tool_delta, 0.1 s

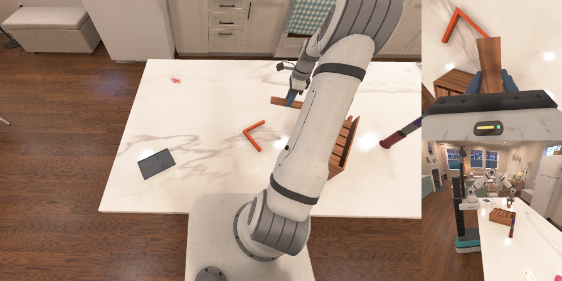R 351 605 591, -4 99 -13, 24 13 96, 43. Base. Head 0 58. Camera 759, 0 85 53, 100 0 0

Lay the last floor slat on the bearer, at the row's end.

R448509494501500509490
